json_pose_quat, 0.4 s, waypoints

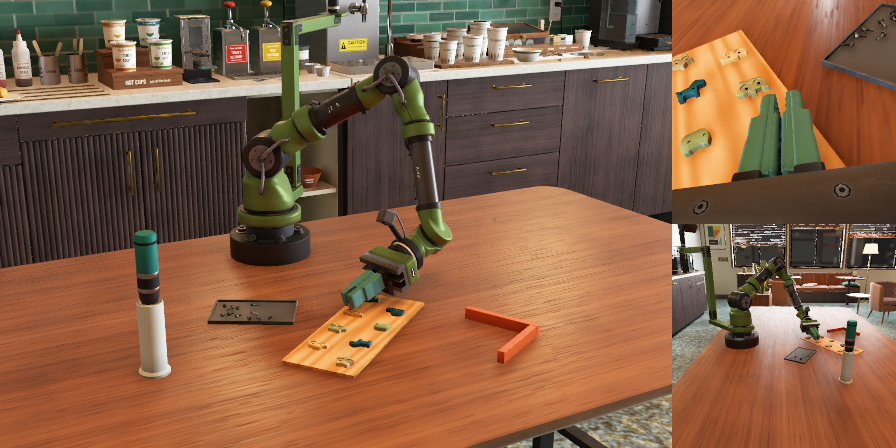R 263 -272 37, -47 -83 -31, -87 50 0, 6. Camera 664 -1599 605, -29 91 -30, 95 31 0
{"arm": {"position": [0.263, -0.272, 0.037], "rotation": [0.508, 0.406, -0.700, 0.295], "gripper": 0.006}}

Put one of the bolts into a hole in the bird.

{"arm": {"position": [0.263, -0.272, 0.033], "gripper": 0.000}}
